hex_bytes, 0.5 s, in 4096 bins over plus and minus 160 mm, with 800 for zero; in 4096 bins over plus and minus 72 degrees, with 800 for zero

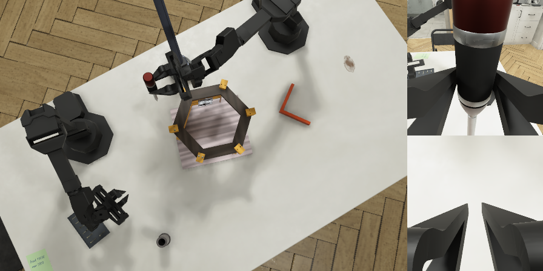R -282 1307 25, 35 87 36, 70 1 -71, 12. L -152 1025 340, -91 27 -33, -34 1 94, 30. Camera 1414, 0 98 19, 100 0 0

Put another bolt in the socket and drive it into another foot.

24D7056957B463C894D008A66B98187D27F08099DD
